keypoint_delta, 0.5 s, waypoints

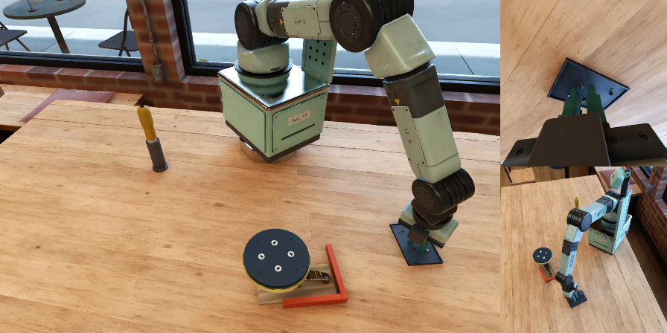R 362 643 437, 17 97 17, -69 0 72, 14. Camera 667, -3 67 74, 100 4 0

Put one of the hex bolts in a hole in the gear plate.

R500506500
